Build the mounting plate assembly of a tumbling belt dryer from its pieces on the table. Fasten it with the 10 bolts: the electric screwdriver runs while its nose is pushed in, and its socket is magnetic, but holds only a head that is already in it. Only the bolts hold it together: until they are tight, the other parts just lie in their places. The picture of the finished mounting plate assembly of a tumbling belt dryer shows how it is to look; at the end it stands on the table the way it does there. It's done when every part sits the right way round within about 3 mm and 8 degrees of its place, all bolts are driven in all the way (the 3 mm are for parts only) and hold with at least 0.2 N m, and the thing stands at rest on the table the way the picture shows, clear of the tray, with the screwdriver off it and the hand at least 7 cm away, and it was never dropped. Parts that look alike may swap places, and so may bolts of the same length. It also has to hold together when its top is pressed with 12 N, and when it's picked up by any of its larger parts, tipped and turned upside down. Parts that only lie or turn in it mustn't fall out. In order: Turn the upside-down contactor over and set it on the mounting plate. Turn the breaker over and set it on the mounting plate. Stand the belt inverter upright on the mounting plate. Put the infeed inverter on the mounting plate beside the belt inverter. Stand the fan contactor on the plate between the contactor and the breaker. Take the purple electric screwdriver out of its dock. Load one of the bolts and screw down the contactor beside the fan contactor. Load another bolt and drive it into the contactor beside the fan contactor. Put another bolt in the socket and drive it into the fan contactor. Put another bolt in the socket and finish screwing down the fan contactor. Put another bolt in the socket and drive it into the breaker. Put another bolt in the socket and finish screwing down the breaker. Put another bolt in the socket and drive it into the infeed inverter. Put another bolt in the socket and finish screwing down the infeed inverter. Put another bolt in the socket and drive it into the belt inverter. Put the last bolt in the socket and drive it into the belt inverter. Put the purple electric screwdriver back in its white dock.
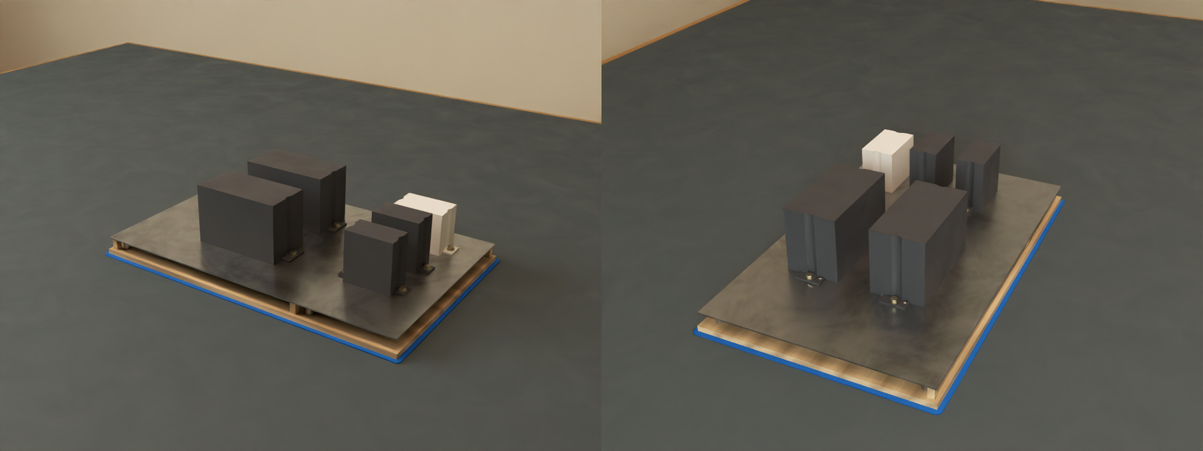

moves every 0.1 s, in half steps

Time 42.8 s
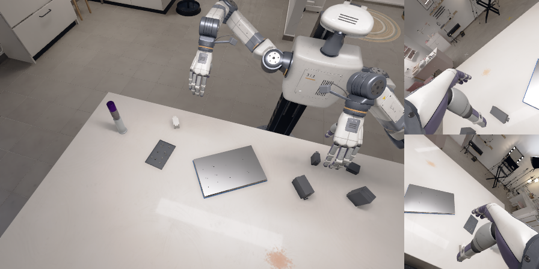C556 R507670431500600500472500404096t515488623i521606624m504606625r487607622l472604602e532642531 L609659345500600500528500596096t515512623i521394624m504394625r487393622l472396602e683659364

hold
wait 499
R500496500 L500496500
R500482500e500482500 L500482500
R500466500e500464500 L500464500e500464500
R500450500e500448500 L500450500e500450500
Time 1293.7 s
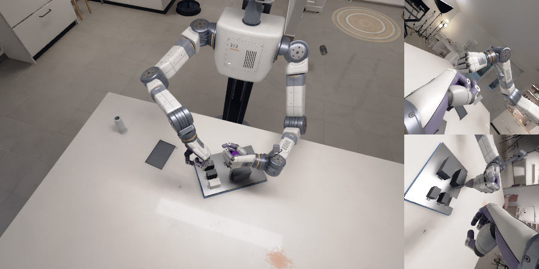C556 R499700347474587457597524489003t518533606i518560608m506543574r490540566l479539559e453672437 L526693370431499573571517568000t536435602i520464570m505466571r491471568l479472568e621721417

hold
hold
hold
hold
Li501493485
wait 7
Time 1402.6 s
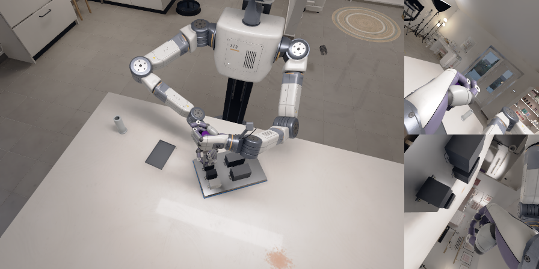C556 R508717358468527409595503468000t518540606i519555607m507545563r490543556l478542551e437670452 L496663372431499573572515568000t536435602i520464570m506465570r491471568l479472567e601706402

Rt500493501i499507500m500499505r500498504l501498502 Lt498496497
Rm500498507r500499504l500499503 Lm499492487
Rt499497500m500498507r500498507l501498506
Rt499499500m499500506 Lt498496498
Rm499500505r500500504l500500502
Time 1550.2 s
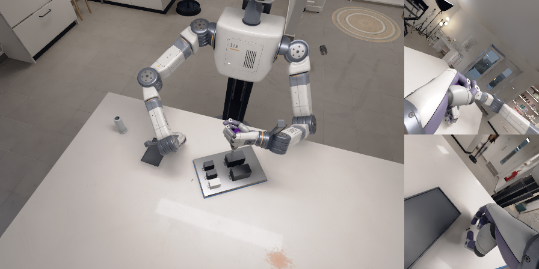C556 R474752401511599502510497599008t518530606i518563608m507543574r490540566l479539560e446682447 L526671381431500573572513568000t536435602i520463569m505465570r491470567l479472567e629716413

R500524500 Lm500492487r498487482
R500520502
R500516502
R500512500
R500510498i499500500
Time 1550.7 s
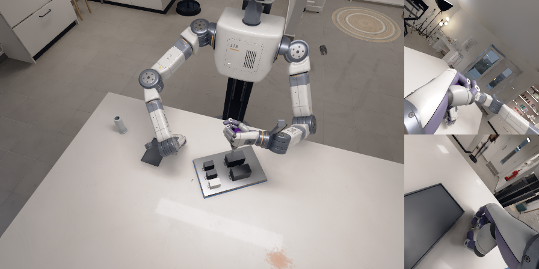C556 R474756401511599502510497599008t518530606i518563607m507543574r490540566l479539560e447683447 L526671382431500573572513568000t536435602i520463569m505465570r491470567l479472567e629716413

hold
Ri499500501
hold
Rt500502500i500499500 Ll498488481
Rt500504499i500497499m500500497r500500497l500500497
Ri500496499l501500497
Rm500500497r500500497
Rm500500497r500500497l501501498
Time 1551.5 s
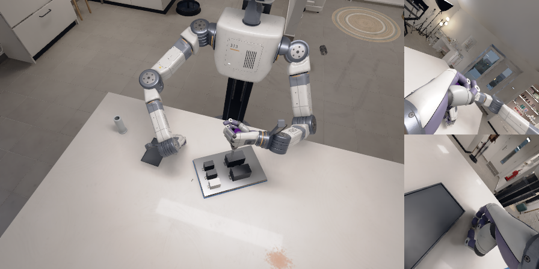C556 R474756401511599502510497599004t517534604i518562606m507544571r490540563l479539557e447683447 L526671382431500573572513568000t536435602i520463569m505465570r491470567l479472567e629716413

Rm500500497l500500498
Rt500502500i500497500m500500497r500500497l500500498 Lm500492487
Rt501503500i501496500m500500497r500500497l500500498
Rm500500497l500501498
Rt501503500i501496500m500500497r500501497l500501498
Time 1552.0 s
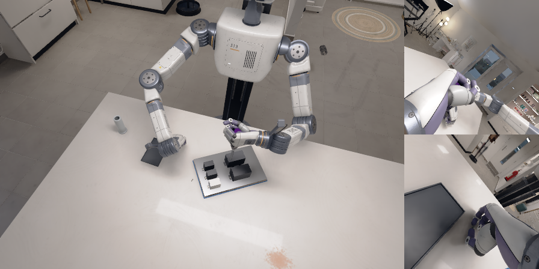C556 R474756401511599502510497599000t518537604i519560606m507544566r491540559l479540553e447683447 L526671382431500573572513568000t536435602i520463569m505465570r491470567l479472567e629716413

R498506498i500496500m500500497l500501498
Rm500501498 Lt497496498i501493488
Rt500502500i500496500r499501499l500501499 Lr499487483
R498506498t500502499m500501499
Rr499501499
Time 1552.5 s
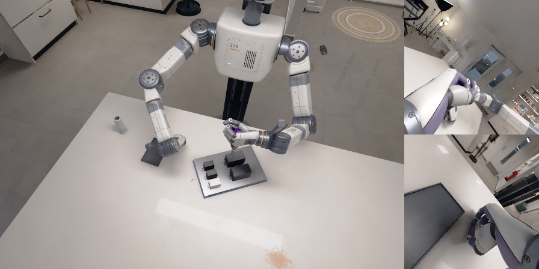C556 R474756401511599502510497599000t518539604i519558605m507545563r490541557l478542551e447683447 L526671382431500573572513568000t535435602i520463569m505465570r491470567l479472567e629716413

R496506498i501496500r500502499
Rt500502500
Lt498496498
Ri500496499 Ll499487480
Ri500495499
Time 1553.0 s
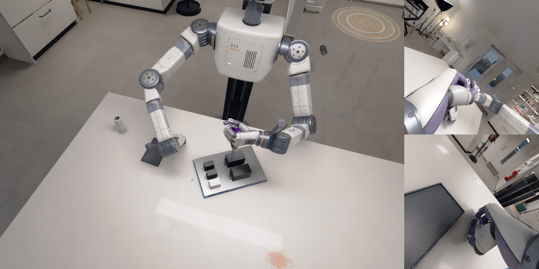C556 R474756401511599502510497599000t518540604i519558606m507545563r490543556l478542551e447683447 L526671382431500573572513568000t535435602i520463569m505465570r491470567l479472567e629716413

Rt500502499
hold
Rt500503499
Ll498488480
hold
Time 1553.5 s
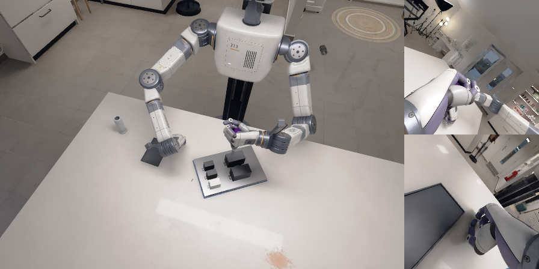C556 R474756401511599502510497599000t518540605i519558606m507545563r490543556l478542551e447683447 L526671382431500573572513568000t535435602i520463569m505465570r491470567l479472567e629716413

Lt499496497
R498504496
hold
R498502498i501495499
R498498498
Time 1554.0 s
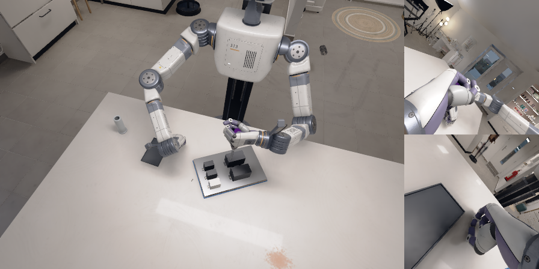C556 R474756401511599502510497599000t518540605i519557606m507545563r490543556l478542551e447683447 L526671382431500573572513568000t536434601i520463569m505465570r491470567l479472567e629716413

R498496498t500503498i501495498 Li501493487
R498494500t500504498 Lm501493486
R500492502i500495498
Rt500503499
hold
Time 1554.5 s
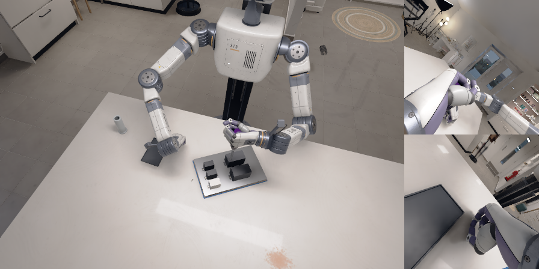C556 R474754401511599501510497599000t518541604i519555606m507545563r490543556l478542551e446683447 L526671381431500573572513568000t536434601i520463569m506465570r491470567l479472567e629716413

Rt501504499 Lt498497498m500492487
R500500500i501496498
Rt500504498
Rt500504498i501495498
R500496500t500503498i501496498 Lt498497499
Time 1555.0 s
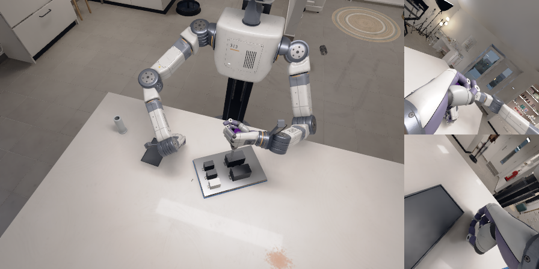C556 R474754401511599501510497599000t518541605i519554607m507545563r490543556l478542551e446683447 L526671381431500573572513568000t536434601i520463569m506465570r491470567l479472567e629716413

R500488500t500503499 Lm499492487
R500482500t500502499i500497499
R500480500i500498499m500500501r500500501
R502482502m500500502l500500501
Rr500499502l500499501
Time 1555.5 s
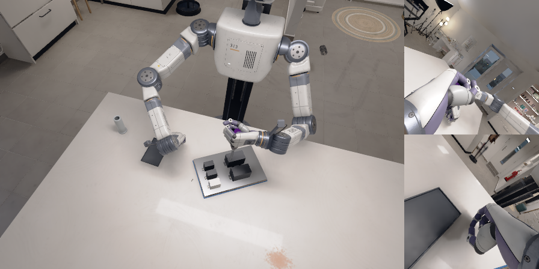C556 R474751401511599501510497599000t518541605i519554607m507545563r490543557l478542551e445681447 L526671381431500573572513568000t536435602i520463569m505465570r491470567l479472567e629716413

Rt500501499m500500502 Lr498487483
Rl501499501 Lm500492487
Rr500500501l501500501
R500500500t500502499m500499501
Rl500500501
hold
Rm500500501r500499501
hold
Ll499487480
hold
Li502493487
hold
Lm500492488
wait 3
R500496500
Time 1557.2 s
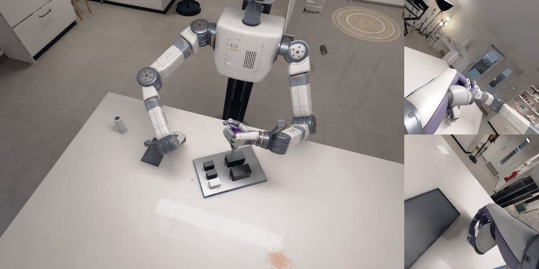C556 R474750401511599502510497599000t518541605i519554607m507544567r490541560l478541554e445681447 L526671381431500573572513568000t536435602i520463569m506465570r491470567l479472567e629716413

R500492500 L496498500
R498484500496504498500 L490498500i501493487
R500476498494506496500 L484498500l498488481
R500468498492510492500 L478500500
R500460498488514488500 L474500498
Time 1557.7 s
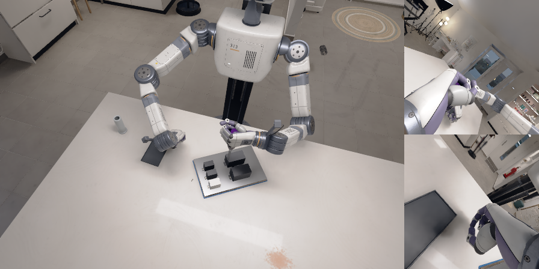C556 R474744400515599496515501599000t518541605i519554607m507544567r490541560l478541554e442679449 L523671381431500573572513568000t536435602i520463569m506465570r491470567l479472567e627716412

R498454500484518486500 L474500496
R500450500482522484500e459480541 L474498496r499487482
R500446500480524480500 L472498498
R502446498480524480500 L472498498
R502446498480524480500 L472498498
